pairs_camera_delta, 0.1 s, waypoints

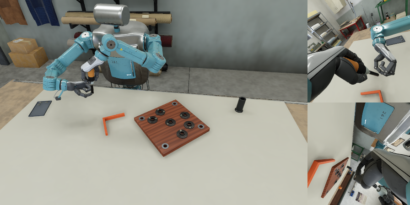R -350 -41 1062, 81 57 -15, 51 -55 66, 0, tips 18 42 106, 19 52 107, 6 45 65. L -323 -115 967, -14 70 70, 80 -34 50, 21, tips 15 -22 124, 24 -61 126, 6 -57 126. Base. Camera 1550, -3 -78 -63

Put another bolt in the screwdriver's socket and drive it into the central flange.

R: position x=+0 y=+0 z=+0 thumb thumb_x=+0 thumb_y=+2 thumb_z=-1 index index_x=+0 index_y=-2 index_z=-1 middle middle_x=+0 middle_y=+0 middle_z=+1 | L: position x=+0 y=-1 z=+0 rotation rx=+0.0 ry=+0.1 rz=+0.0 grip=-14 thumb thumb_x=+1 thumb_y=-11 thumb_z=-2 index index_x=-1 index_y=+6 index_z=-2 middle middle_x=+0 middle_y=+2 middle_z=-1 | base forward=+0 left=+0 turn_left=+0.0
